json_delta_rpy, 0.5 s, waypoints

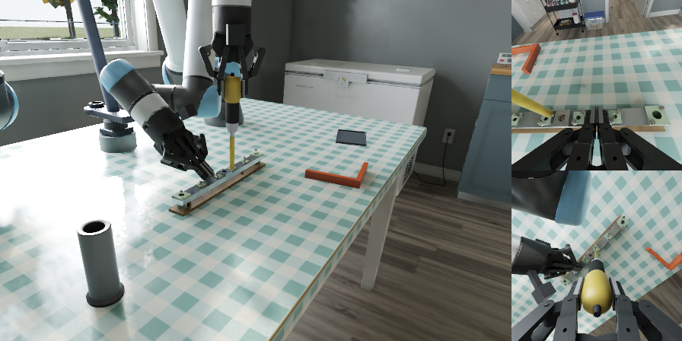R 408 2 223, 2 0 -100, 70 71 1, 36. L 389 -75 55, 77 10 -63, 3 -99 -12, 2. Camera 843 -585 342, -49 78 -39, 84 54 3

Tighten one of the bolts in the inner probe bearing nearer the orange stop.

{"right": {"position": {"x": -0.1, "y": -0.9, "z": -4.7}, "rotation": {"roll": -0.1, "pitch": -0.3, "yaw": 0.0}, "grip": 0.29}, "left": {"position": {"x": 1.0, "y": 0.8, "z": -4.9}, "rotation": {"roll": 0.3, "pitch": 0.4, "yaw": 0.0}, "grip": 0.07}}
